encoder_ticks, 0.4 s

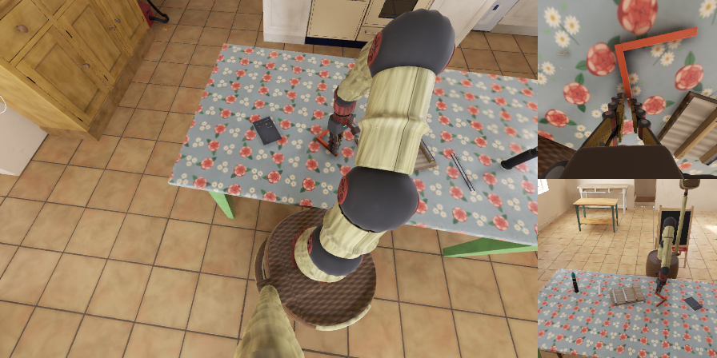R joints 30 16 35 96 -12 42 -35, 427 -279 809, -19 -6 -98, 26 -97 0, 12. Torso joints 155. Base. Camera 31 170 1623, 38 -13 -91, -31 -95 0
2392,2230,2451,3137,1907,2526,1647,12,155,0,0,2048

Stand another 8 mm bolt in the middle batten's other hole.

2282,2395,2402,2997,1745,2816,1772,12,154,0,0,2048
